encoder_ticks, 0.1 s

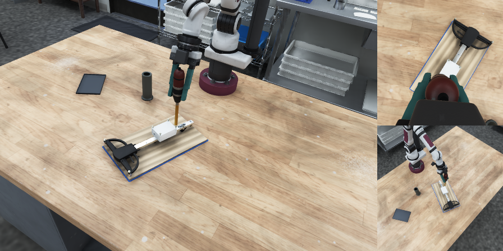R joints -4 12 116 -8 35 -11, 416 31 957, 35 3 -93, 9 -100 0, 32. Camera 1030 378 1448, -68 -33 -66, -50 86 8
2003,2190,3372,1955,2450,1923,32

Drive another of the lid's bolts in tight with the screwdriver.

2003,2192,3378,1957,2441,1925,22
